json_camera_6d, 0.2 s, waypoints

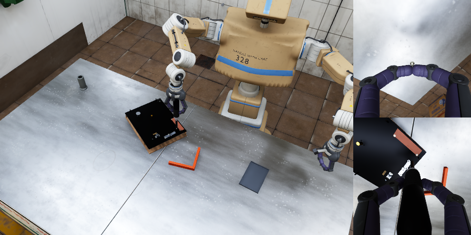R -2 -33 1446, 1 68 74, 93 26 -25, 22, tips 0 -18 146, 0 20 146. L 664 219 1365, 0 66 75, -15 -75 65, 0, tips 0 7 130, 0 -6 130. Base. Camera 1270, 0 -66 -75
{"right": {"position": [-0.002, -0.033, 1.446], "rotation": [0.363, -0.689, 0.627, 0.932, 0.262, -0.252], "gripper": 0.022, "thumb": [0.000, -0.018, 0.146], "index": [0.000, 0.020, 0.146]}, "left": {"position": [0.664, 0.219, 1.365], "rotation": [-0.989, 0.113, -0.093, -0.146, -0.745, 0.651], "gripper": 0.000, "thumb": [0.000, 0.007, 0.130], "index": [0.000, -0.006, 0.130]}, "base": [0.000, 0.000, 0.000]}

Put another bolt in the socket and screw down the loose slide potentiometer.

{"right": {"position": [-0.013, -0.027, 1.452], "rotation": [0.389, -0.681, 0.620, 0.921, 0.287, -0.263], "gripper": 0.008, "thumb": [0.000, 0.010, 0.131], "index": [0.000, -0.020, 0.122]}, "left": {"position": [0.664, 0.219, 1.366], "rotation": [-0.990, 0.100, -0.095, -0.138, -0.746, 0.651], "gripper": 0.001, "thumb": [0.000, 0.003, 0.126], "index": [0.000, 0.002, 0.125]}, "base": [0.000, 0.000, 0.001]}
